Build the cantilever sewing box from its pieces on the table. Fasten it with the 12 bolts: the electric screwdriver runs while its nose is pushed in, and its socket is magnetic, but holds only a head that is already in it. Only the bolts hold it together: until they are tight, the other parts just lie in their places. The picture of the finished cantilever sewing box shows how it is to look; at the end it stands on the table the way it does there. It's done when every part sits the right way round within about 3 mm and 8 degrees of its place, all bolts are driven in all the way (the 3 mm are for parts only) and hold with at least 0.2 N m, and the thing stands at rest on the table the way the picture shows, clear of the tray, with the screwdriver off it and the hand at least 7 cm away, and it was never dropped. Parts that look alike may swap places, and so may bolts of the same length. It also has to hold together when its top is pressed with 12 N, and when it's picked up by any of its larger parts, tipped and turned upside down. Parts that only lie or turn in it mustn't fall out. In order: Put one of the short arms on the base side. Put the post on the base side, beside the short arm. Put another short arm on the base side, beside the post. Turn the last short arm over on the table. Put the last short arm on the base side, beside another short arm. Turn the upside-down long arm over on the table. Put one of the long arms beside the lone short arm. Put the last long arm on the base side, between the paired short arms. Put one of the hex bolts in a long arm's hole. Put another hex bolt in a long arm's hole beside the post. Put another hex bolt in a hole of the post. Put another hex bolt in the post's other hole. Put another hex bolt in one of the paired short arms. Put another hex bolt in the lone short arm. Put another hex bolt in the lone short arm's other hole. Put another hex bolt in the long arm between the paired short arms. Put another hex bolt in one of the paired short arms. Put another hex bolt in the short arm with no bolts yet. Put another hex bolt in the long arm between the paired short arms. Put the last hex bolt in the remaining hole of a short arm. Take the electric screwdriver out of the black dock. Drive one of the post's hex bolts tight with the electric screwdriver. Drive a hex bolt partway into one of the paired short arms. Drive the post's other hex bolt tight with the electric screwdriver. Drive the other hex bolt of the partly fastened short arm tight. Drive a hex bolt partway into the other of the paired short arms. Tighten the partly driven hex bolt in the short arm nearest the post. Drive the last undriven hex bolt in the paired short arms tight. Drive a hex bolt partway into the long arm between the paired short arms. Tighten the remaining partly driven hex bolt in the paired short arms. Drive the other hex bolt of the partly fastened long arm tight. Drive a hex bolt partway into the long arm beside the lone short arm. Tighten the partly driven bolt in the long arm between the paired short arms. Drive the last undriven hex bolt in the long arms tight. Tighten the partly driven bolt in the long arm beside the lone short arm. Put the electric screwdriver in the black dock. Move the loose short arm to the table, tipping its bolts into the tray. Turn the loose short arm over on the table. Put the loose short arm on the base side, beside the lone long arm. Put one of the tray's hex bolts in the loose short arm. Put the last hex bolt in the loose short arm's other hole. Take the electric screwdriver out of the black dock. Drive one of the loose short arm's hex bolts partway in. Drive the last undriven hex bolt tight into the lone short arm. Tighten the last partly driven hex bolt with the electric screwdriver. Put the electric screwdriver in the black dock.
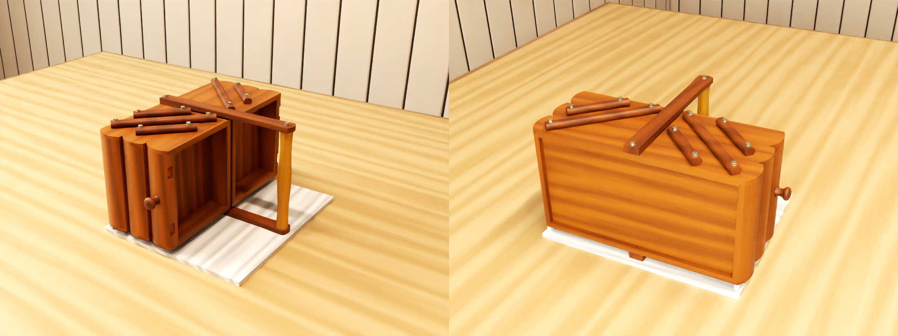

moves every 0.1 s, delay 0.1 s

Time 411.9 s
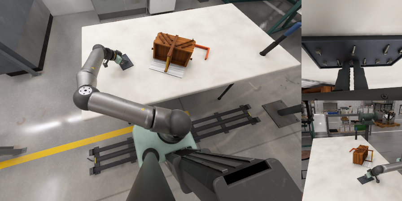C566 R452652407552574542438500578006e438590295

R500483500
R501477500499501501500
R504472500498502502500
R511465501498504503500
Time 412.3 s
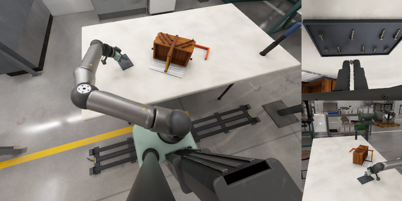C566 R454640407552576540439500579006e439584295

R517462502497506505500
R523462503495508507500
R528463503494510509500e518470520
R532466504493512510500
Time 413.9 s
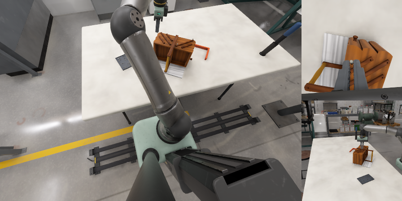C566 R514598417489599500515501599006e488544332

R543493510504517517500
R543496511505517516500
R542499512506516515500e532498512
R541502512507516515500
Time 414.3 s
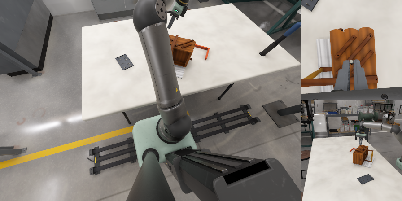C566 R533595421466593513539501592006e503542338

R539507511507515513500
R534512509506512511500
R526516507506509508500e515505509
R517519505504506505500
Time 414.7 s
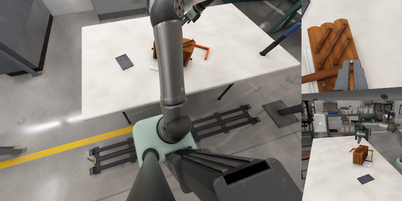C566 R549601426454584530556501583006e513543342

R509519503502504503500
R504516501
R501512500
R500506500
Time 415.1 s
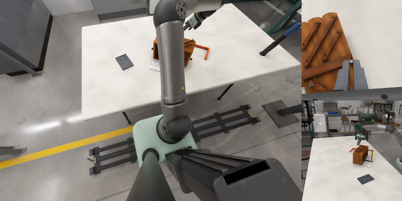C566 R550607426453582532558502581006e515545344

hold
hold
hold
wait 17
R498501501
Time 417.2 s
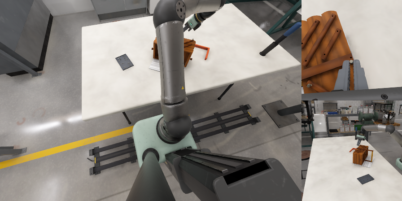C566 R550607426453583532558502581006e514545344

R496502502
R495503503
R495503503
R496502502
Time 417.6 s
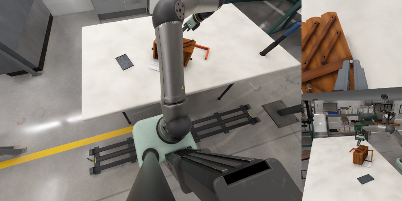C566 R548609427453583532558502581006e514546344

R497502502
R498502502
R498501501
R498501500
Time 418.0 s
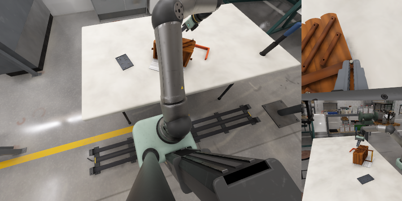C566 R547609428453583532558502581006e513546345

hold
R500501501
R500501501
R500501500
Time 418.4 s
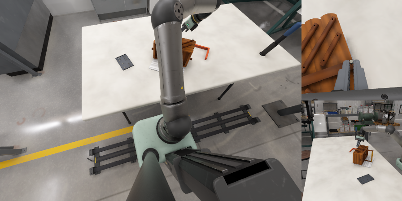C566 R547610428453583532558502581006e513546345

R500501500
R500501500
hold
hold
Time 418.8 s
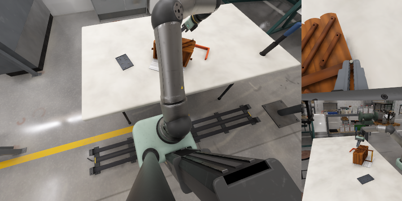C566 R547610428453583532558502581006e513546345

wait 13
R500502500e498504501
R500504500
R500505500
R500504500e500504500
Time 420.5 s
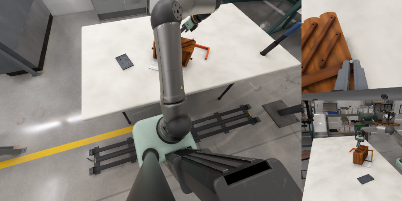C566 R547611428453582532558501581006e513547345

hold
hold
R500499500
hold
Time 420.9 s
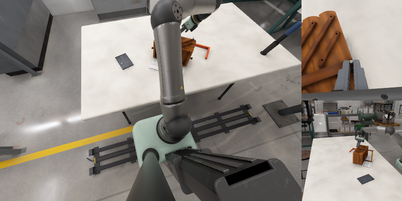C566 R547610428453583532558502581006e513547345

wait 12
R500500500501500500515
R500500500501500500507
hold
hold
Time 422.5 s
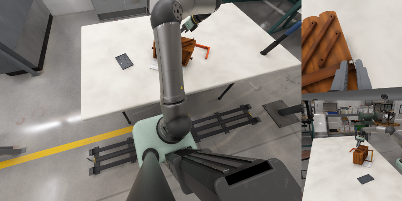C566 R547610428453582532558501581013e512546345

hold
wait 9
R500497500
R500493500e501495501
R500493500
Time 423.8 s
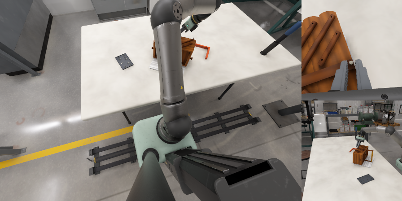C566 R547610428453582532558501581013e513546345

hold
hold
hold
hold
hold
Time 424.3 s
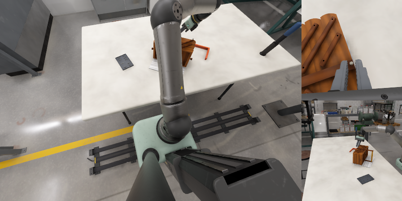C566 R547609428453582532558501581013e512546345

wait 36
R500496500
R500489500
R498483499499499499500
R495479499498497498500
R485481497497494496500
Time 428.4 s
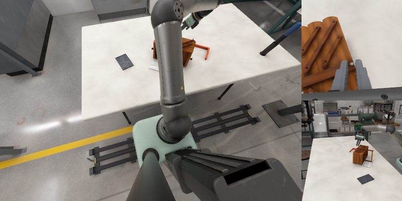C566 R546604428454583531557501582013e513544343

R473485495495491492500
R462490493493487488500e474499494
R458495492493485486500
R456500492493484485500
